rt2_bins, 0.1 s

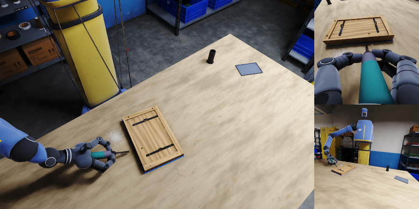R 684 -269 55, 23 80 -55, 94 -33 -9, 17, tips 0 -20 157, 15 20 159, -15 19 158. Base. Camera 1115 -348 954, -47 37 -80, 61 79 1

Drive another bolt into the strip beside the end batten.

0 128 129 127 128 128 128 251 128 128 128 128 128 128 128 128 128 128 128 128
